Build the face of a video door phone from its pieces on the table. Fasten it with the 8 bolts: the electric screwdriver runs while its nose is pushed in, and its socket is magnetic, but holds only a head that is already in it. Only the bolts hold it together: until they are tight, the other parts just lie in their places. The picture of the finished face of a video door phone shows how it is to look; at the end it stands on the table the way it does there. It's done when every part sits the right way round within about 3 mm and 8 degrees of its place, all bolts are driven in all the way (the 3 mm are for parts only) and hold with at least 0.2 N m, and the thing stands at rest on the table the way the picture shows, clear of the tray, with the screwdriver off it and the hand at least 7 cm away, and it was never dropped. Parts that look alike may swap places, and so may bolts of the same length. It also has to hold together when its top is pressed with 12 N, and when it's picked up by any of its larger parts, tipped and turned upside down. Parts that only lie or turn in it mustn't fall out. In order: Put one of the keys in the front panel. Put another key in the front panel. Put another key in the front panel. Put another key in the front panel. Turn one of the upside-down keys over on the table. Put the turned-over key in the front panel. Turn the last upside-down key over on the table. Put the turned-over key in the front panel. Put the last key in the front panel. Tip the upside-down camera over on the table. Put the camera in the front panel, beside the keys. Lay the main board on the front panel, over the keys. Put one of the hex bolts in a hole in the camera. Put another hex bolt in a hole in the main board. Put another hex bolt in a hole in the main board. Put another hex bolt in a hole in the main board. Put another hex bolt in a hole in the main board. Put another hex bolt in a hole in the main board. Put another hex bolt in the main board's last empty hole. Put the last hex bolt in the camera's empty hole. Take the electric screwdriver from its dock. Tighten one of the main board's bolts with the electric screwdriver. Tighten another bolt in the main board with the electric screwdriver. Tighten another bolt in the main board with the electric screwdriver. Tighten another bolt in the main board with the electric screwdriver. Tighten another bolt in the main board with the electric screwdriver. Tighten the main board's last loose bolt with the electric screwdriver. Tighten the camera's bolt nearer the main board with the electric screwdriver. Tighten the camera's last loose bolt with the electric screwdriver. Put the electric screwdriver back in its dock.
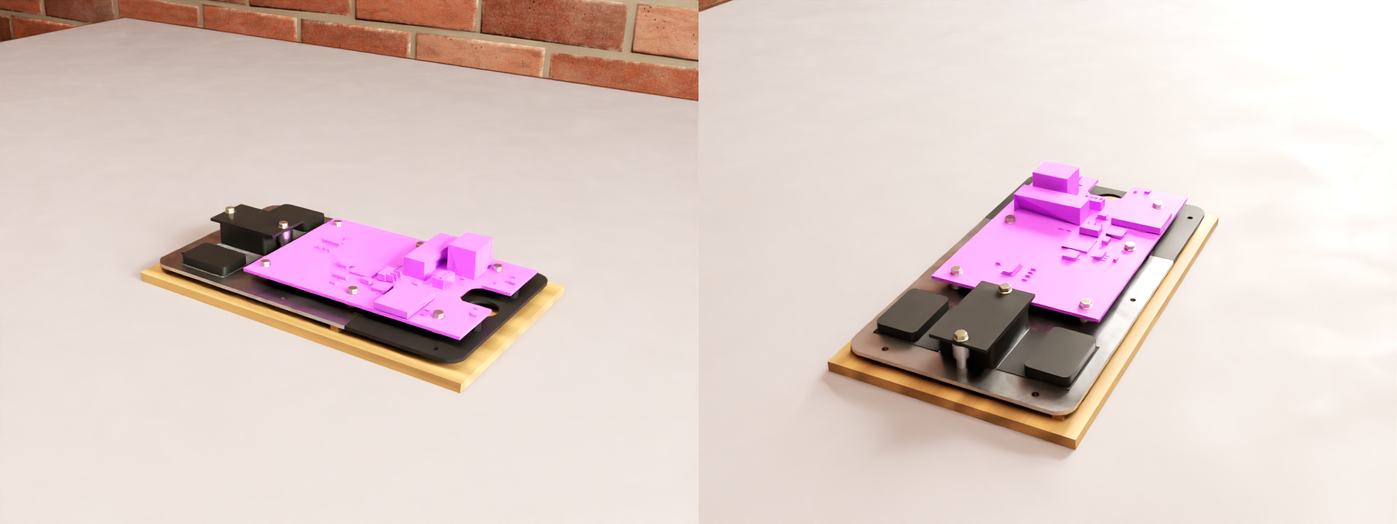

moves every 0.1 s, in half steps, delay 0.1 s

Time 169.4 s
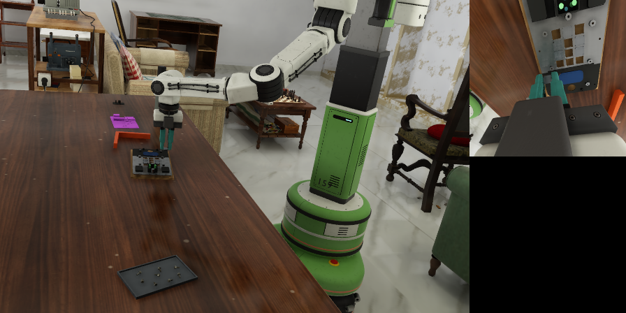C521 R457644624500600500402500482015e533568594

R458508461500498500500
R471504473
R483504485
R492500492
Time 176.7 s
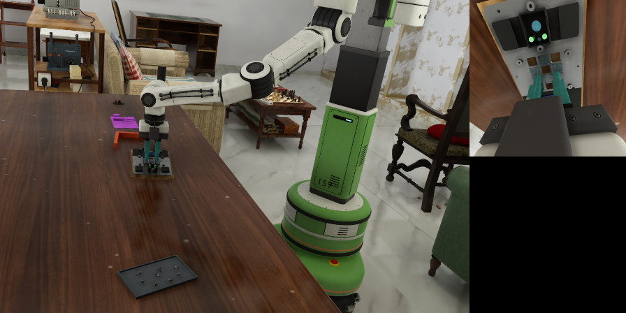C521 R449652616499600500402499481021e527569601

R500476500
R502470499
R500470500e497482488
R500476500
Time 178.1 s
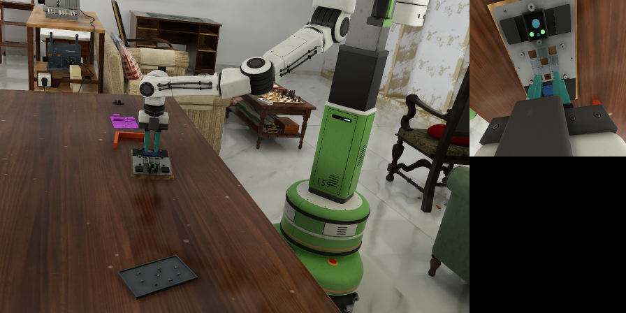C521 R447644618499600500402499481021e525565599

B498466500
B497460500
B497455501
B497450501
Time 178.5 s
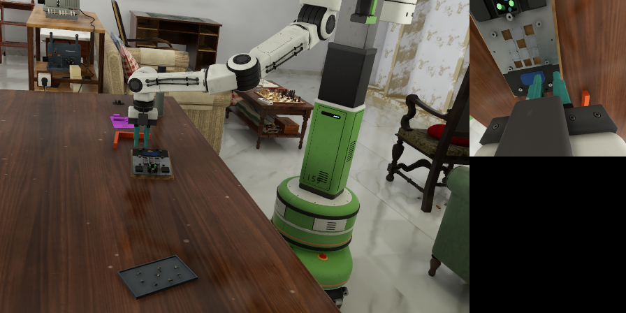C521 R436644627499600500402499481021e514565608

B497446500
B497443500
B497442500
B497442500
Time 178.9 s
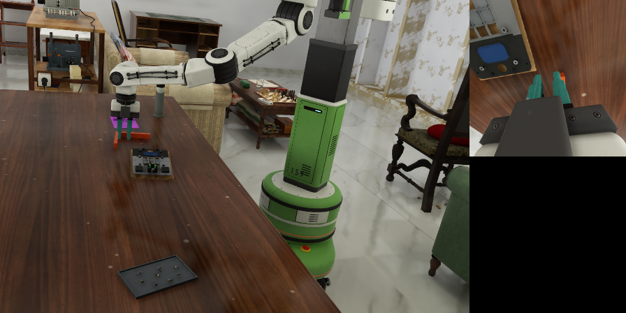C521 R418644641499600500402499481021e496565623

B496443500
B496446500
B497449500
B498453500
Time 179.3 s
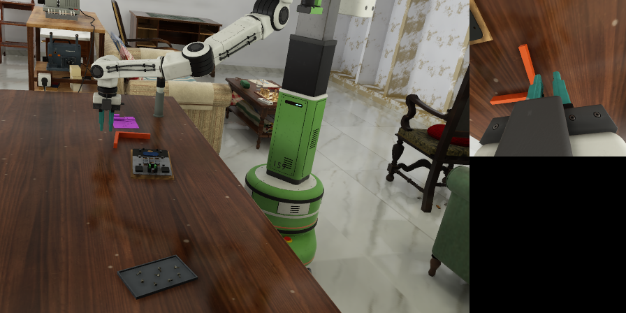C521 R398644657499600500402499481021e476565638

B498459500
B498466500
B498473501
B499480500
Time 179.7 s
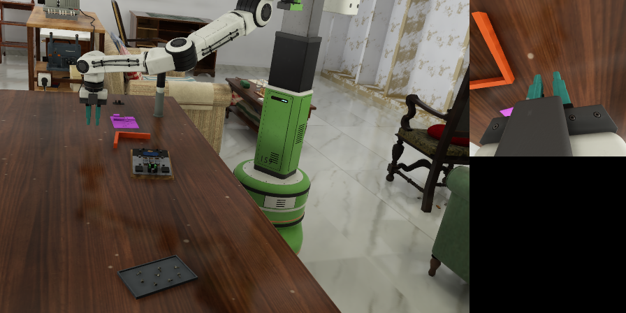C521 R384644668499600500402499481021e462565650

B499488500
hold
hold
hold
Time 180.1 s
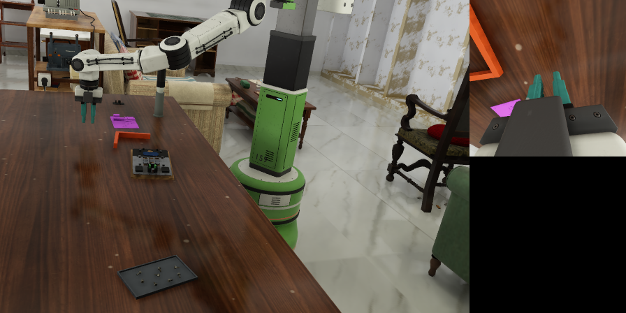C521 R380644672499600500402499481021e458565653

hold
hold
hold
hold
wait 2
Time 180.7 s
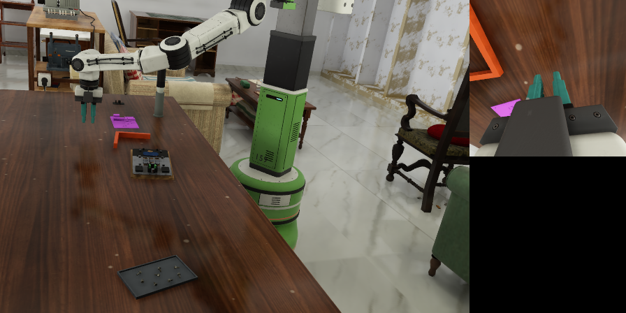C521 R380644671499600500402499481021e458565653

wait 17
R500498500500500500523
R500490506500504500500
R499480513500508500500
R495462526500514500500
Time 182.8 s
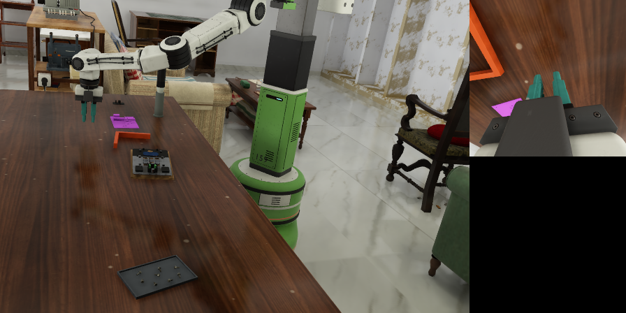C521 R380643672499600500401499483021e458565653

R494442537500520500500
R493426551500528500500
R493420561499534498500e476460504
R492422570499540498500
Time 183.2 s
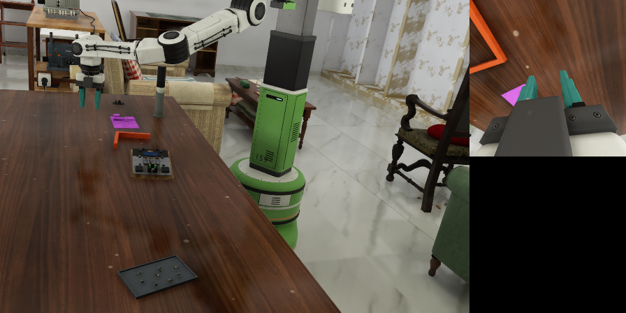C521 R378630681499600500400499500044e456560652

R493430578500544500500
R497444586502548499500
R499458591502554499500e464474532
R502474599500558500500
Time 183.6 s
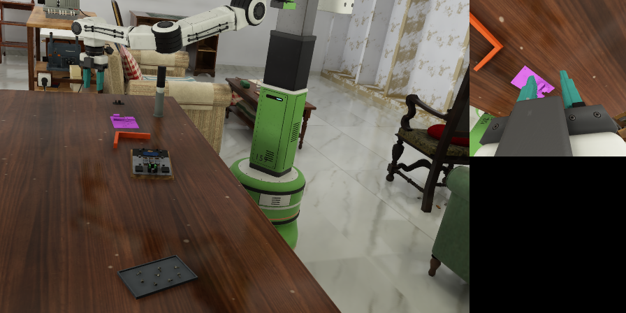C521 R377618696499600500404499528044e449553656

R506484604500562500500
R511494606500562500500
R512498603500562500500e467492551
R518500601500564500500
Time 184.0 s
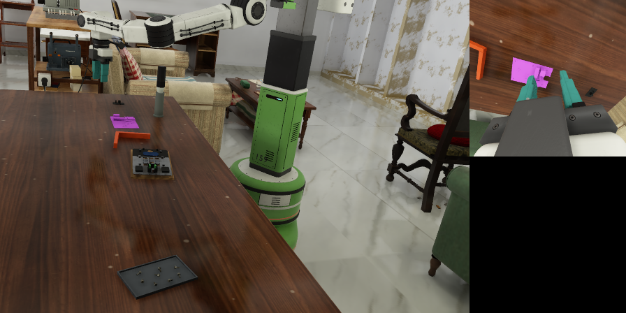C521 R378614720499600500430499571044e442550665

R520498600500564500500
R526498600500564500500
R530498600500564500500e475492554
R538498597500562500500
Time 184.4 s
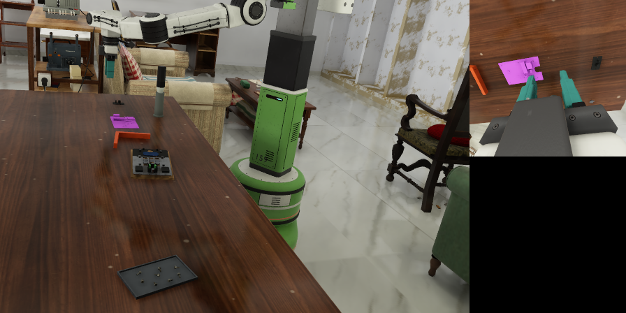C521 R383614741500600500471500596044e435549676

R541500594500562500500
R545500592502564499500e484496554
R547498593502564499500
R552498589500562500500
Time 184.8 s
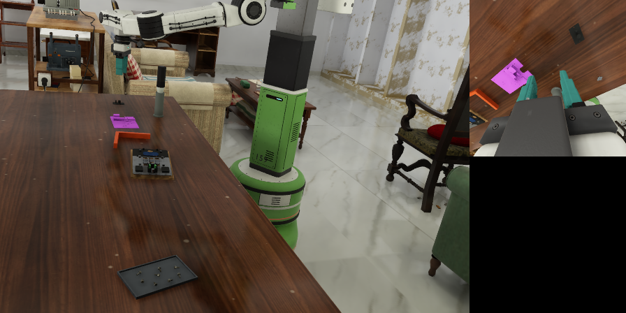C521 R391614761500600500517500598044e431548688

R557500587500562500500
R560502583500564500500e490496558
R562508582500562500500
R563518580500560500500
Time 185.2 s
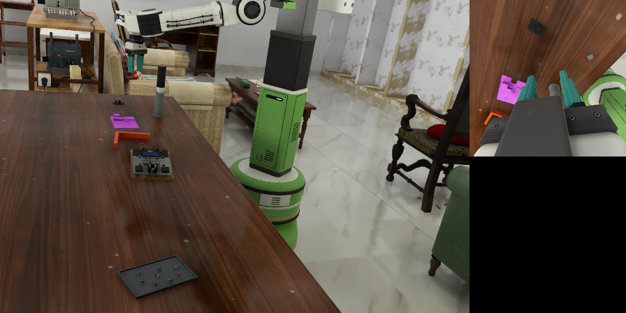C521 R403614780500600500560500580044e428548700

R565534573500556500500e501512560
R559550564500550500500
R554564558500544500500
R551578550502540499500
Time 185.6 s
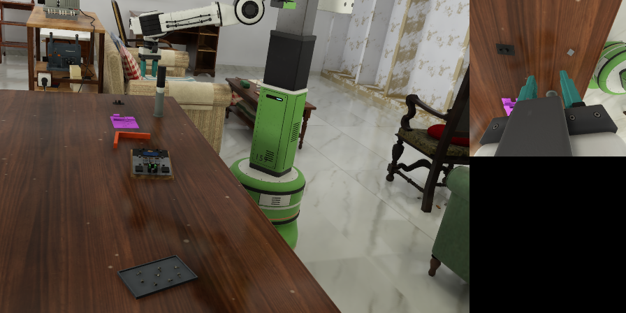C521 R416623795500600500586500550044e428550713

R547584546502536499500e517540547
R543582536500532500500
R536570530500526500500
R525552520500518500500
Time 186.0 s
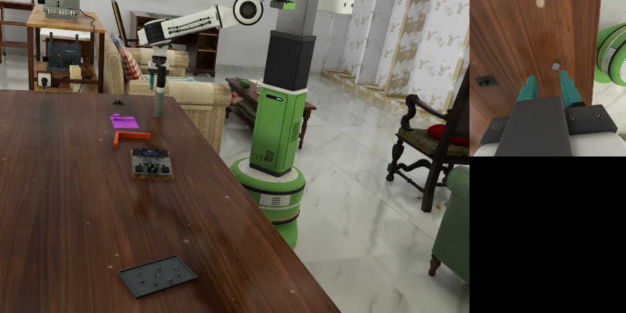C521 R425640804501600500596500526044e432559724

R516536513501512502500
R509518507
hold
hold
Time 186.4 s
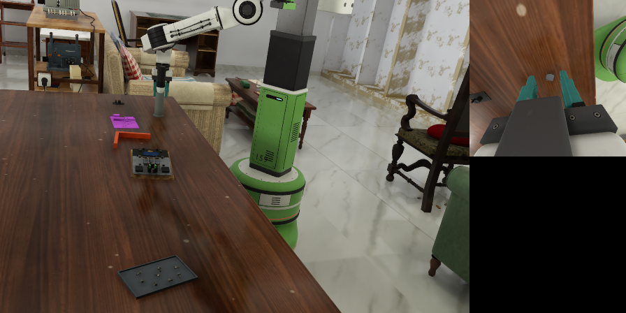C521 R429647807500600500598500519044e435563728

hold
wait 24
R500500500500502500483
R501502497500506500500
R502506495500512500500
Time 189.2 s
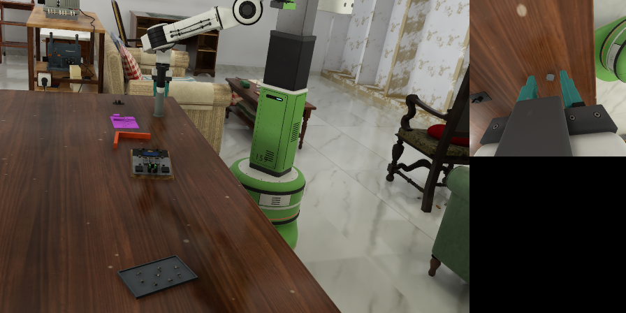C521 R428647807500600500598500518044e434563728

R503512492500522500500e498498494
R504514490500530500500
R504514488500534500500
R505516487499532498500
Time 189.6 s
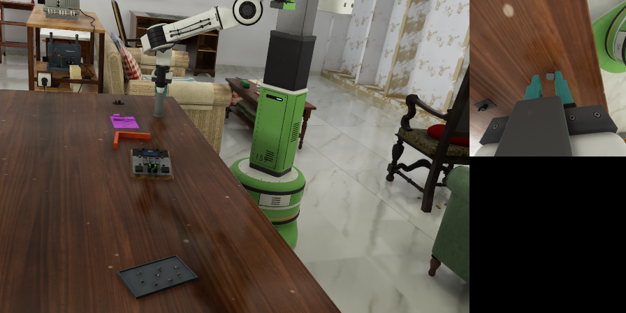C521 R429649805500600500600500501027e434563727

R504516490500526500500
R503516492500518500500
R502516495500510500500
R499516498
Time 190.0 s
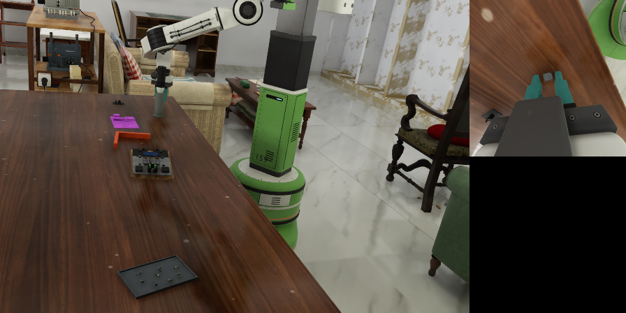C521 R430653803500600500599500483027e435565725

R500514500
R501514502
R500510500
R500506500
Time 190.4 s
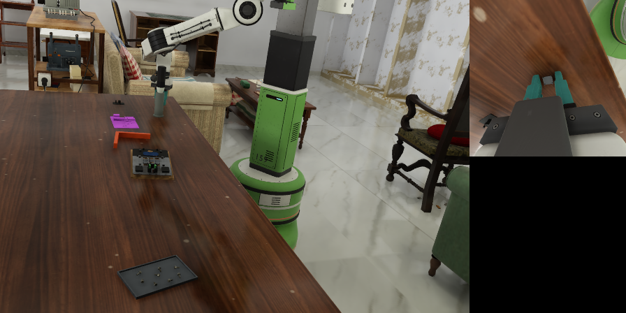C521 R430656803500600500599500483027e436566726

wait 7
R500498500
R500494500
R500492500e496490500
R500492500
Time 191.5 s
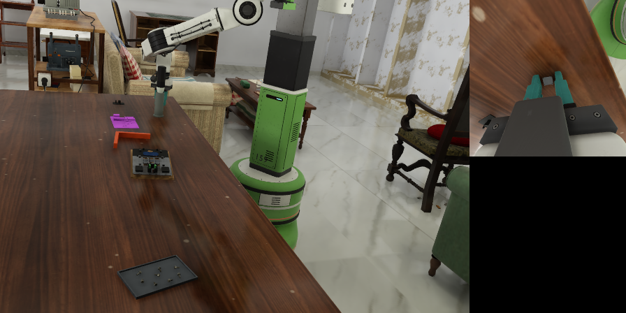C521 R430656803500600500599500483027e436567726

hold
R502498499
R502498499500500500473
R500498500
hold
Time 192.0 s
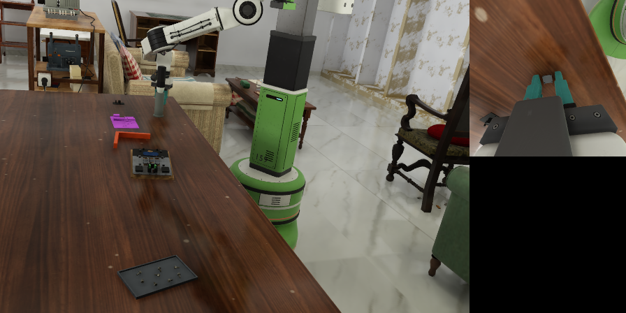C521 R430655803500600500599500483027e435565726

hold
hold
hold
hold
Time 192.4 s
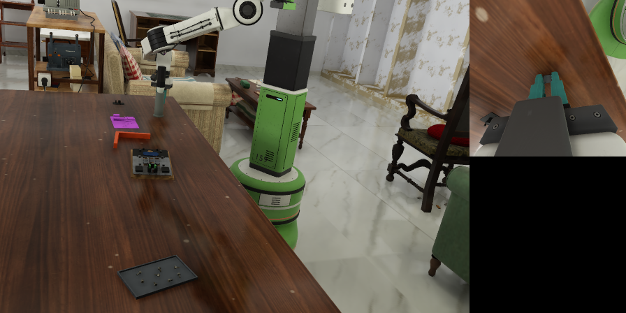C521 R430655803500600500599500483016e435565726

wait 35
R500496500
R499492498
R490484491
R479474481500498500500
R465468467
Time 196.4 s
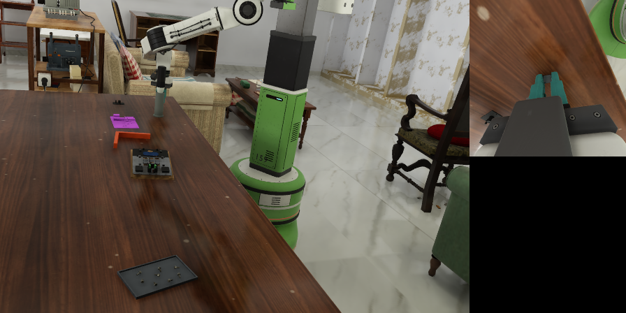C521 R429653802500600500599500483016e434564725

R450468453500498500500
R439472441499498498500e486476445
R430476429499496498500
R426482425500496500500
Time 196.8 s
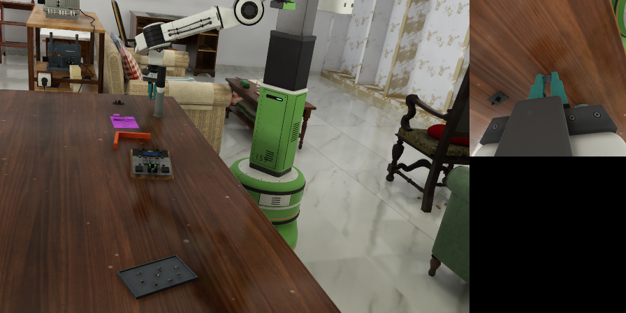C521 R419647792500600500599500484016e432560715

R429488421500496500500e497486441
R429494423500496500500
R429498421500496500500
R431502418500496500500e504494451
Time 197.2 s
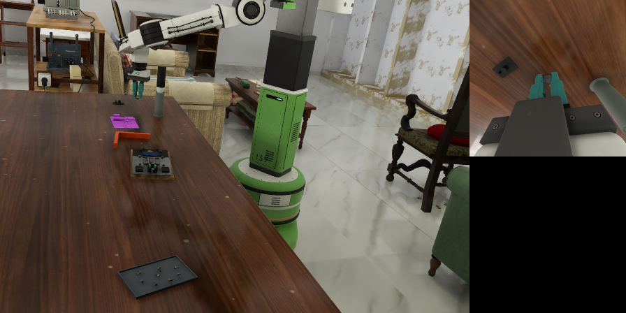C521 R404644776501600500599499488016e431557703

R434500415499496503500
R438500413499496503500
R442498412500494500500
R447498407500494500500e510494457
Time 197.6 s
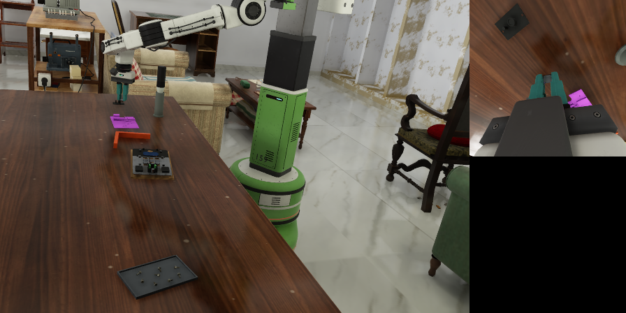C521 R390644758500600500600500490016e432557692

R451498408500496500500
R455500406500496500500
R462502403500494500500e512496456
R467498399
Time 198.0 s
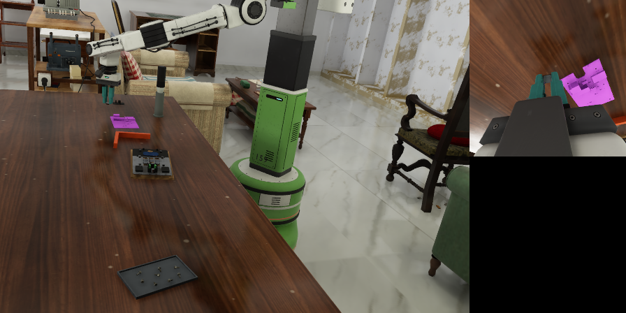C521 R379644738501600500600499494016e435556683

R472498397498494501500
R480500394498494501500
R489500394500494500500
R497498393500494500500e527494445
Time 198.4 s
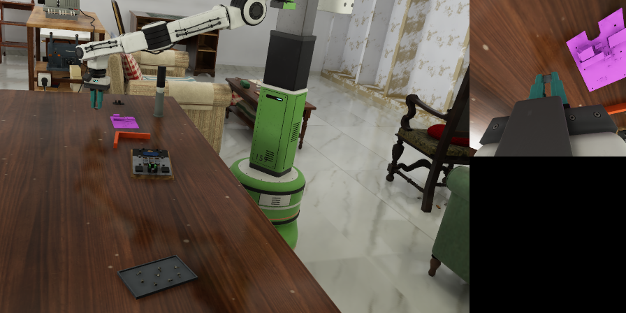C521 R374644716500600500600500498016e439556673

R506498394500494500500
R513498395500494500500
R522500396500494500500
R532500398500494500500e544494439
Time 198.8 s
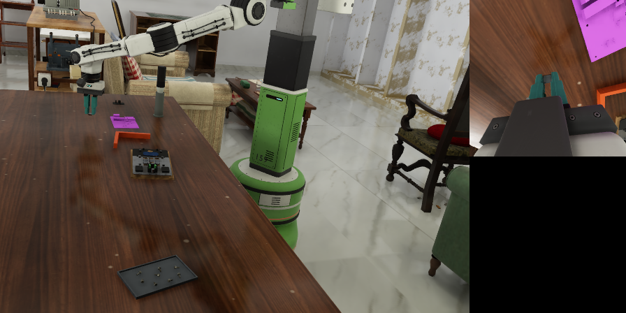C521 R374644696500600500600500502016e446555661

R539498401
R545498406500496500500
R551500408499494498500
R556500410499494498500e561492442
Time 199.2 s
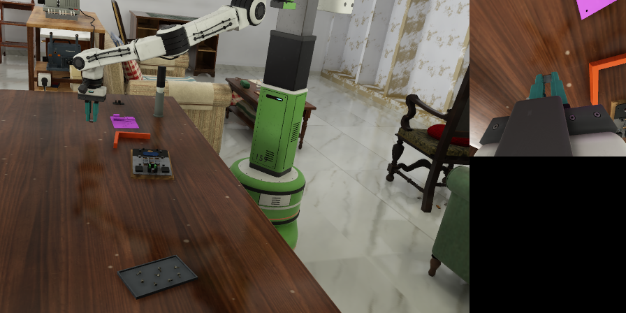C521 R383644672500600500600500506016e457554648

R561498412500494500500
R567496416
R571498421500496500500e573492452
R573500425499494498500
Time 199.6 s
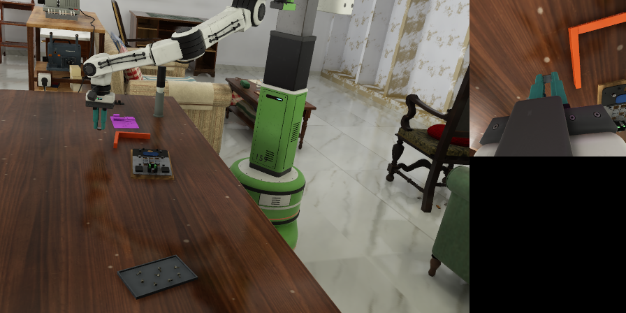C521 R396643653500600500600500510016e471553636

R573500426
R579500429500496500500e581492465
R582500431500496500500
R585500433500496500500
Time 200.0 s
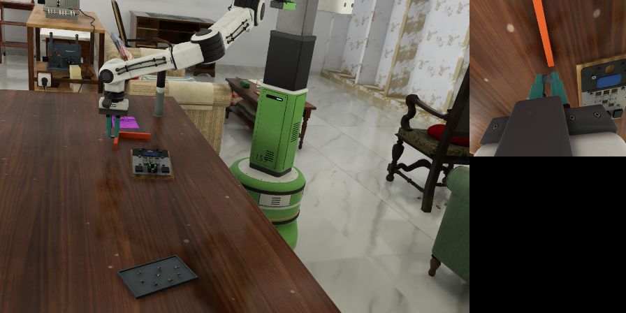C521 R412644637500600500599500513016e488552628

R585502434500496500500e583492476
R587502438500496500500
R588504440502496499500
R583506444e575494493
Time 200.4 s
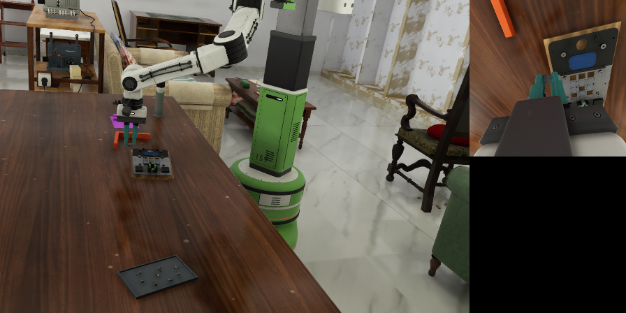C521 R430644623500600500599500516016e506550623

R574508454499498498500
R559506465499498498500
R541504474500498500500
R524502484
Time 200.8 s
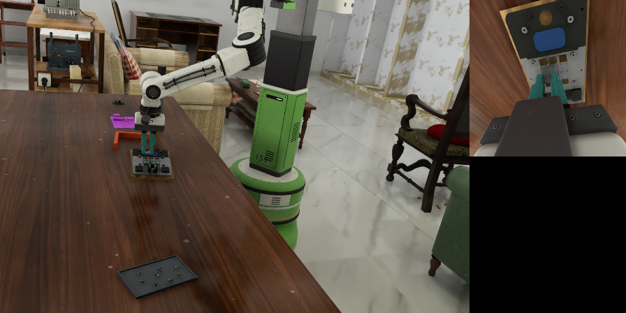C521 R446645613500600500598500518016e520550622

hold
hold
hold
hold
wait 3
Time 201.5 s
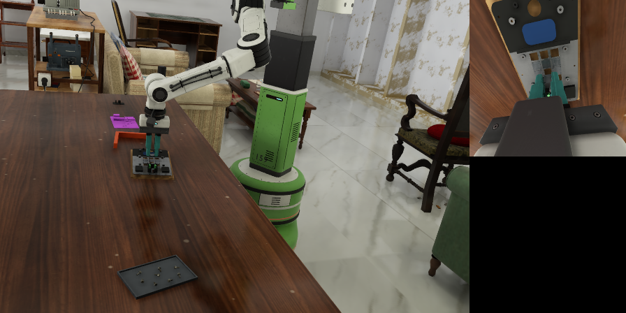C521 R449646611500600500598500518016e523550622

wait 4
R500502500
R500506500
R500512500
R500518500
R501520502
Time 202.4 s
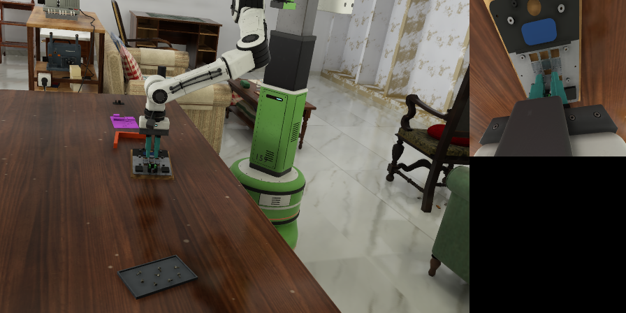C521 R449648611500600500598500518016e522551623

R502518499
R502512499
R500510500
hold
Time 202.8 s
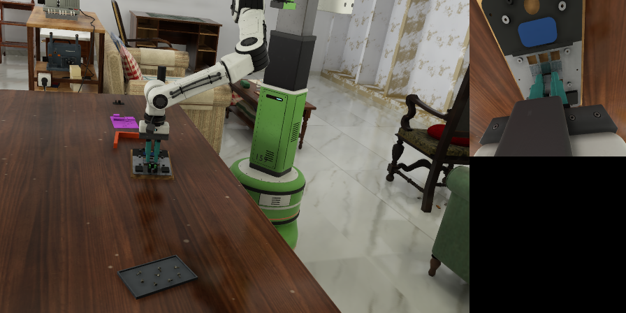C521 R449651611500600500598500518016e522553623

R500504500
R500502500
hold
hold
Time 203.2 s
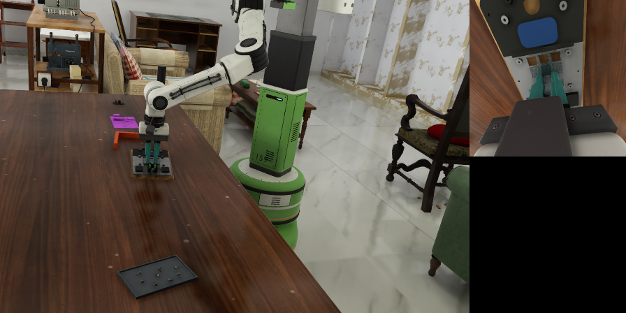C521 R449652611500600500598500518016e522554624

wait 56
R500500500500500500515
R500500500500500500506
hold
hold
hold
hold
R500498500
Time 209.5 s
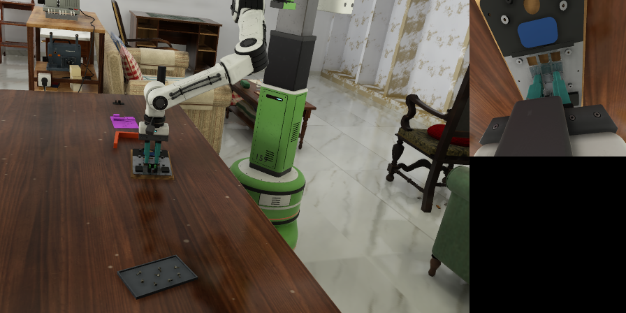C521 R449652611500600500598500518022e521554624

R500494500
R500488500
R501480502e502482495
R501474502
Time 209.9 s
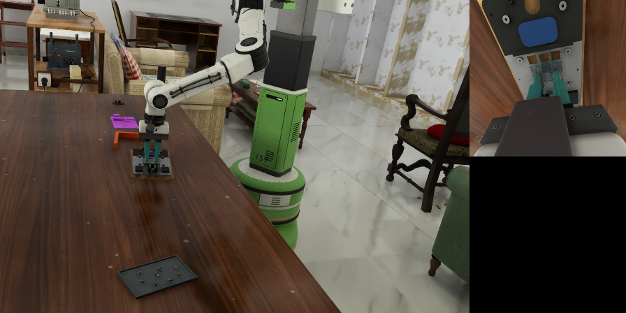C521 R449650611500600500598500518022e522553623

R500472500
R500474500
R500478500
R500484500
